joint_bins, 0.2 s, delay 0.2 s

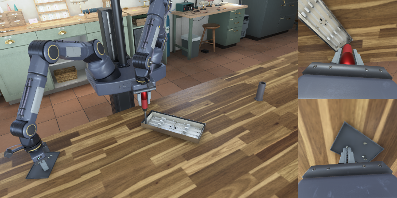R joints 39 57 -15 65 1 46 -146, 434 -576 16, -1 5 -100, -99 -17 0, 2. L joints -37 54 -1 94 -18 48 42, 401 -64 158, -6 1 -100, -16 -99 0, 35. Torso joints 562. Base. Camera 1233 -435 742, -76 37 -53, 46 89 -6

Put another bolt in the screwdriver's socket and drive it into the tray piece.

126 120 127 134 127 130 130 0 128 128 128 128 128 128 128 58 128 128 128 128
